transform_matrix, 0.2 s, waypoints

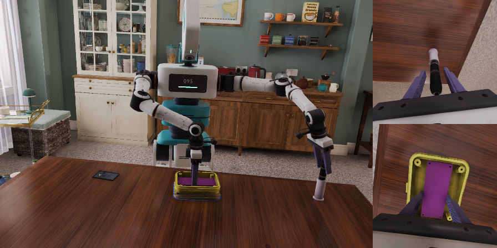R 462 34 53, 0 0 -100, 100 0 0, 72. L 514 622 160, -4 33 -94, -99 -11 0, 58. Base. Camera 1744 -77 718, -96 5 -29, 4 100 4
right matrix: 0.002 1.000 0.002 0.462 1.000 -0.002 -0.002 0.034 -0.002 0.002 -1.000 0.053; gripper: 0.072
left matrix: 0.101 -0.994 -0.040 0.514 -0.937 -0.109 0.333 0.622 -0.335 0.004 -0.942 0.160; gripper: 0.058
base: 0.000 0.000 0.000

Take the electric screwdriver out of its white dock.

right matrix: 0.011 1.000 0.000 0.462 1.000 -0.011 0.001 0.034 0.001 0.000 -1.000 0.049; gripper: 0.065
left matrix: 0.096 -0.995 -0.035 0.513 -0.940 -0.102 0.327 0.628 -0.329 0.001 -0.944 0.138
